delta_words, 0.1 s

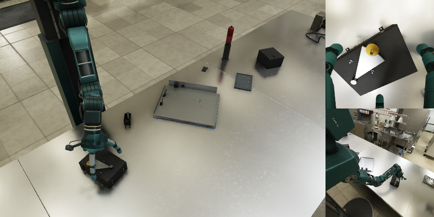R -261 861 604, 0 100 1, 8 -1 100, 148, tips 0 -84 152, 73 42 153, -73 42 153. Base. Camera 932, 0 69 72, 100 0 0

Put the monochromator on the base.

R left 1 down 1 tipaway 0t500501500i500500500m500500500 B500500500
